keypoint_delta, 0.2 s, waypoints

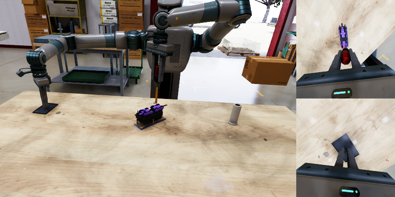R -556 497 913, -4 100 0, -64 -2 76, 12. L 56 298 843, -1 100 1, -66 -1 75, 30. Base. Camera 527, 2 44 90, 100 -4 0

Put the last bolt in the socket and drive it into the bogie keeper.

R500500500503500507491498493 L500500500507499493493499508 B500500500
